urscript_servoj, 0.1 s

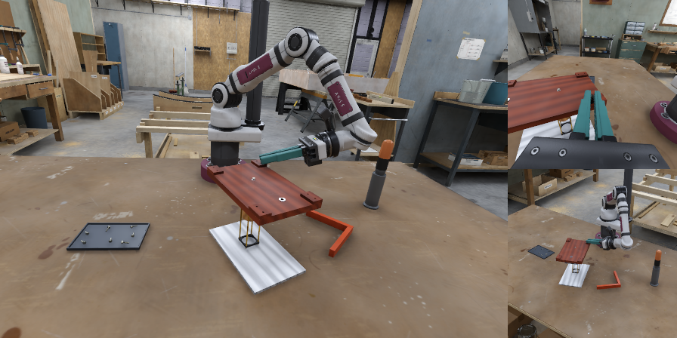R joints -44 52 90 -91 128 -71, 326 77 189, 1 -97 -25, -100 0 -4, 6. Camera 910 -54 407, -91 16 -38, 15 99 7
servoj([-0.7663, 0.9012, 1.5747, -1.5966, 2.2310, -1.2361])
rq_move(236)

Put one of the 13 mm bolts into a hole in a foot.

rq_move(188)
